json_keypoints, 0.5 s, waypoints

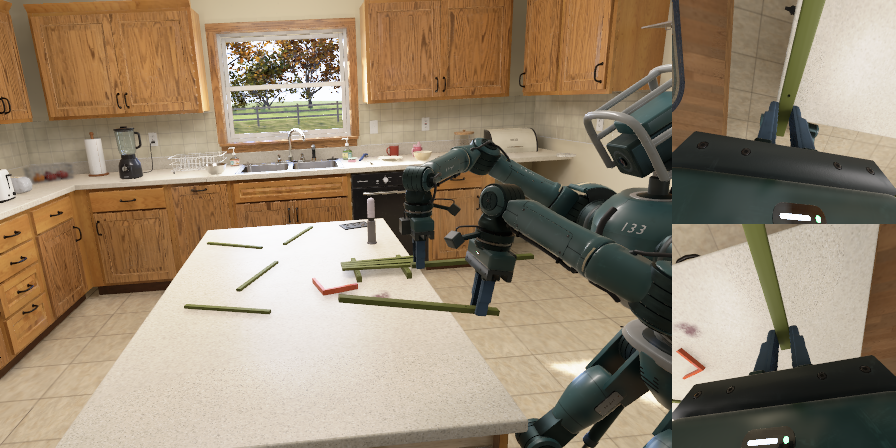R 520 -135 263, 0 0 -100, 0 100 0, 17. L 472 136 265, 17 0 -98, 0 -100 0, 17. Base. Camera 788 930 662, -6 -96 -26, -100 8 -5
{"right": {"points": [520.7, -134.4, 382.7, 520.5, -152.9, 262.7, 520.4, -116.3, 262.6]}, "left": {"points": [451.5, 136.7, 383.1, 472.3, 118.1, 265.0, 472.3, 154.7, 264.9]}, "base": [0.0, 0.0, 0.000]}

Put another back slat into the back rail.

{"right": {"points": [521.6, -135.1, 382.4, 521.0, -145.2, 262.4, 520.9, -125.2, 262.4]}, "left": {"points": [452.0, 136.4, 383.0, 473.0, 126.2, 264.9, 473.0, 146.2, 264.9]}, "base": [0.0, -70.3, 0.000]}
